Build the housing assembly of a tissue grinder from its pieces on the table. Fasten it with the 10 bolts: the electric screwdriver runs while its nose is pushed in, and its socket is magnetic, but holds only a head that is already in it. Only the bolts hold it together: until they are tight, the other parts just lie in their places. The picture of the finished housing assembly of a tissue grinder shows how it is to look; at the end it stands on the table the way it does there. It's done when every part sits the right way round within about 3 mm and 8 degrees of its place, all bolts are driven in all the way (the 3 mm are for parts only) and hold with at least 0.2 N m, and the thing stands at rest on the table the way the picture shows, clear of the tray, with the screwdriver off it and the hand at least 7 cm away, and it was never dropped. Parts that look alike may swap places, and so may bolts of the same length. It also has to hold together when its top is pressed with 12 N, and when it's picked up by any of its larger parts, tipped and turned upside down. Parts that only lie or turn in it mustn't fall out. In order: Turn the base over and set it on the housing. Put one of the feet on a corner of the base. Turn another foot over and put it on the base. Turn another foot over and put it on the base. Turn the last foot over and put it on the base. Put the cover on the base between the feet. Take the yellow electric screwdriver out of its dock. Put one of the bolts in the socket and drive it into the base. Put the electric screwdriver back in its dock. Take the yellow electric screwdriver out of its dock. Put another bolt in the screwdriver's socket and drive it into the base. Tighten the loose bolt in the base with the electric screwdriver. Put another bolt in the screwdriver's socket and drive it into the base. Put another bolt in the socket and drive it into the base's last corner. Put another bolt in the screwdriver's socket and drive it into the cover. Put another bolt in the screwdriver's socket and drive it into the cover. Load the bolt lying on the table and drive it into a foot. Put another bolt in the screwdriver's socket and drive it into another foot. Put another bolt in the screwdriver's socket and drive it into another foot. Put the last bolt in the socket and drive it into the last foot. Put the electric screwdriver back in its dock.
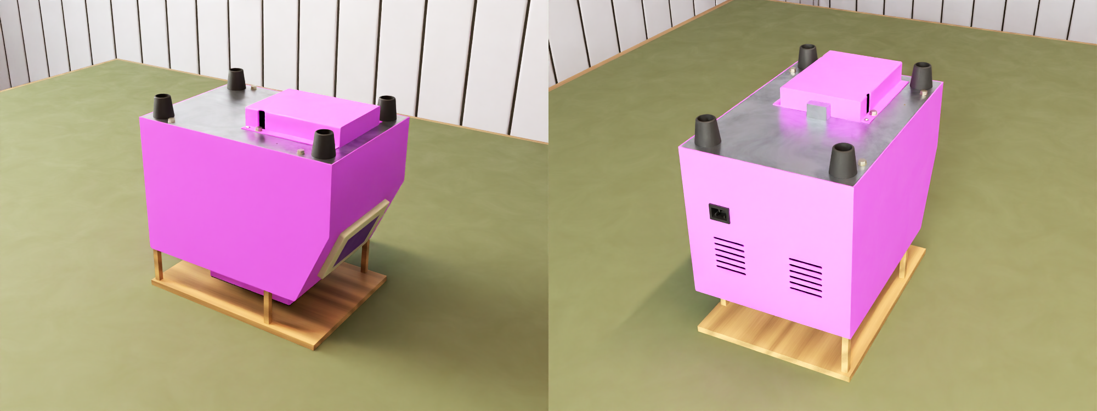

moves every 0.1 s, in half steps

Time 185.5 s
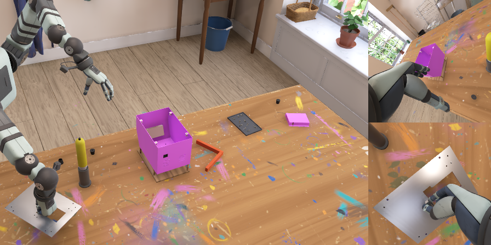C539 R395786474429561537554579472000t514537601i514546603m505538553r491536547e358709504 L432740573497599488403500526081t513510603i518411604m503411605r489410602e368678640

R507482491500462498500t504521489 L507496544488502501500
R507482491498462500500 L509498543490502503500
R507482489498462498500 L509498545490502503500
R507482491500462498500 L509498545490502503500
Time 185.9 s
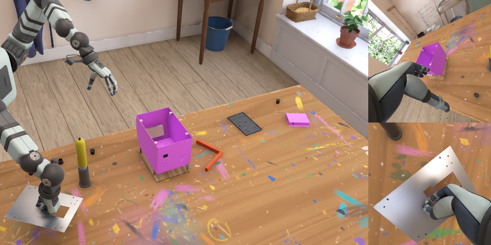C539 R397783470422561515560579488000t514537601i514546603m505538553r491536547e361711505 L434739582495598480404500527081t513510603i518411604m503411605r489410602e369679652

R507480493500462498500 L509498545490502503500
R507480493500462500500 L509498545490504503500
R507482493500462500500 L509498545490502503500
R507482493500462498500 L509498543488502503500
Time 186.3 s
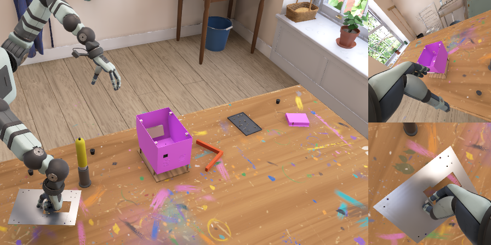C539 R399780467421561492560579506000t514537601i514546603m505538553r491536547e362713507 L436739590492596473404500529081t513510603i518411604m503411605r489410602e370682663

R508480495498462498500 L509498543488502503500
R508478495498462498500 L509498545490502503500
R508478495500462498500t504521490 L509498543490504503500
R506480495500464498500 L509498543490502503500
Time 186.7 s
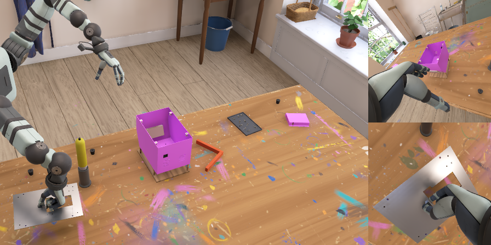C539 R401777465426561472558579520000t514537601i514546603m505538553r491536547e364712509 L438739598489594467405500531081t513510603i518411604m503411605r489410602e370686673

R506480495500462498500 L509498543490502503500
R508480497500462500500 L508498541490502503500
R508480499500462500500t504521489 L509498543490502503500
R508480499500462498500 L509498543490502503500
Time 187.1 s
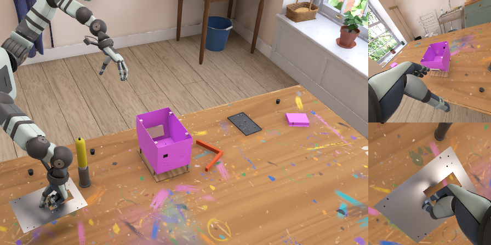C539 R404773463438561450548579538000t514537602i514546603m505538553r491536547e364711512 L441739608486590460406500533081t513510603i518411604m503411605r489410602e369690681

R508476499500464498500 L506498542490502503500
R508476499502464498500 L506498542490502503500
R508478501502462500500 L508498541488504503500
R510476503500462500500 L508498541488504503500
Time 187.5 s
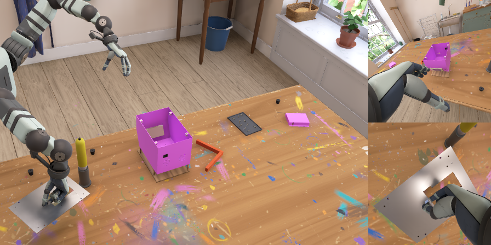C539 R407769462455562435536579550000t514537602i514546603m505538553r491536547e365709515 L443739616483586453406501535081t513510603i518411604m503411605r489410602e368695688

R510476503500462498500 L509500543490502503500
R511474505500462498500e502502504 L508498541490502503500
R511474507502462500500 L508498541490502505500
R513474507502462500500 L508500541490502505500
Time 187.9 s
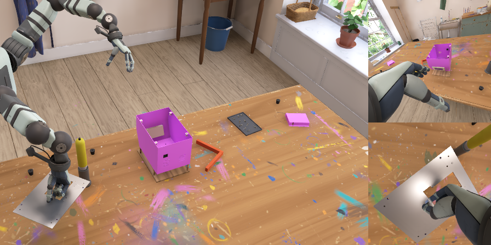C539 R411765462473562426522579558000t514537602i514546603m505538553r491536547e365708517 L445739624480583448407500536081t513510603i518411604m503411605r489410602e368700693

R513474509500464498500 L506498542490502503500
R515472512500462498500 L506498542490502503500
R516468516502462500500e499490506 L506498542490502503500
R518468518502462500500 L508500539490502503500e509522509
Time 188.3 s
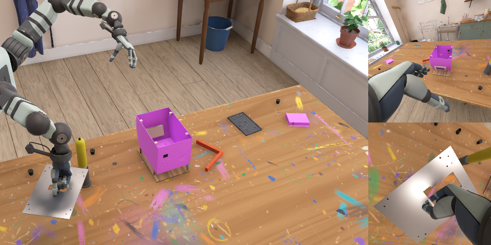C539 R416759465498562422503578562000t514537602i514546603m505538553r491536547e365706519 L447738634477578441407501538081t513510603i518411604m503411605r489410602e367703697

R522468522502462500500e494490505 L508500539490502503500
R527466527502462500500 L508500541490502505500
R530462535500464500500e494486505 L508496541490502505500
R533462541500468498500 L506498540490504503500
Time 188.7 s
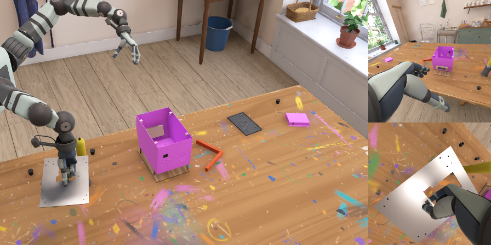C539 R424752471519562424486578561000t514537602i514546603m505538553r491536547e364703521 L450738642473572436408500539081t513510603i518411604m503411605r489410602e368707699

R535458548502470498500 L506498540490504503500
R536458550502474500500 L508500541490502505500
R538460554500478500500 L508498539490502505500
R538464556500484500500 L508498539490502503500
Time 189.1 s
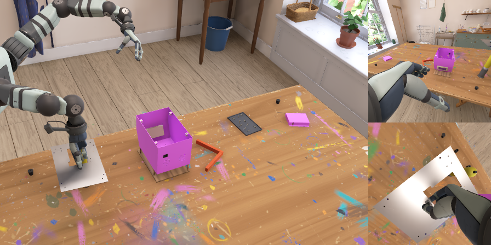C539 R434743482533562429476578557000t514537602i514546603m505538553r491536547e364703519 L452738651469567432409500541081t513510603i518411604m503411605r489410602e370710699

R534468557502490500500 L508498537492502503500
R528474553502494500500 L506498534492502503500
R523480542500494500500 L503498524494502503500
R513488529 L500498516496500502500
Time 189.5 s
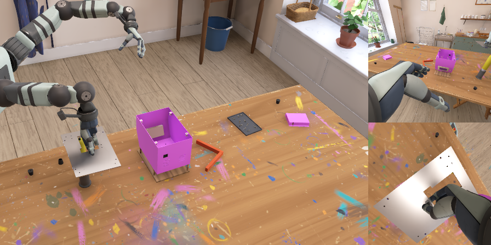C539 R441739492536562431472578556000t514537602i514546603m505538553r491536547e366706522 L454738658467562429409500542081t513510603i518411604m503411605r489410602e373713698

R504492516 L499496508
R497496506
hold
hold
hold
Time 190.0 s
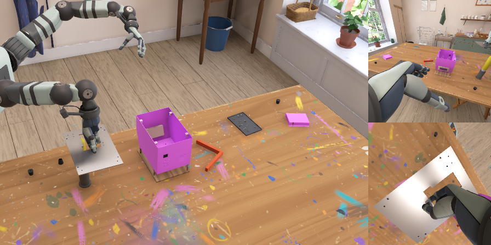C539 R442738493537562431472578556000t514537602i514546603m505538553r491536547e367707523 L454738658467562429409500542081t513510603i518411604m503411605r489410602e373713698

R494496501502500500500
hold
R492498501
R492496501 L496496498
